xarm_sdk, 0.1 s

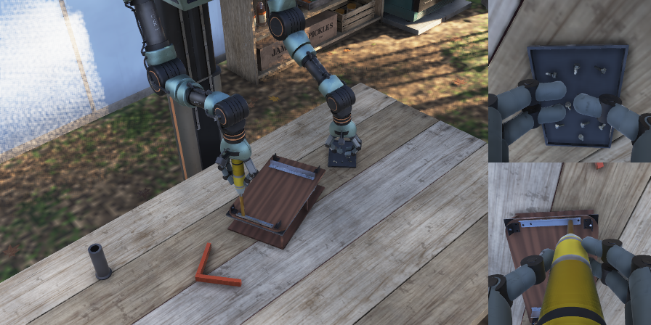R 495 -256 980, 0 0 -100, -93 -36 0, 24, tips 0 -21 145, 12 19 146, -12 20 146. L 459 217 790, 1 11 -99, -80 -60 -7, 6, tips 0 12 130, 12 -11 131, -12 -11 131. Base. Camera 1488 -938 2012, -63 45 -63, 63 77 -8
right.set_servo_cartesian([495.0, -256.4, 979.8, -179.8, 0.2, -69.0])
right.set_gripper_position(161)
right.move_thumb(0.0, -21.2, 144.7)
right.move_index(11.5, 19.3, 146.0)
right.move_middle(-11.5, 20.1, 146.2)
left.set_servo_cartesian([459.5, 217.3, 789.5, -176.1, 4.6, -53.0])
left.set_gripper_position(41)
left.move_thumb(0.0, 12.2, 129.6)
left.move_index(11.5, -11.2, 130.7)
left.move_middle(-11.5, -10.6, 130.8)
base.move(0.0, 0.0, 0.0)

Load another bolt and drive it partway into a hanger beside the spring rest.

right.set_servo_cartesian([494.3, -256.1, 991.3, -179.8, 0.4, -69.0])
right.set_gripper_position(62)
right.move_thumb(0.0, 2.7, 134.0)
right.move_index(11.5, 0.1, 138.9)
right.move_middle(-11.5, 0.1, 138.5)
left.set_servo_cartesian([445.8, 231.2, 790.2, -174.9, 3.7, -42.3])
left.set_gripper_position(40)
left.move_thumb(0.0, 11.5, 129.5)
left.move_index(11.5, -10.5, 130.6)
left.move_middle(-11.5, -10.4, 130.7)
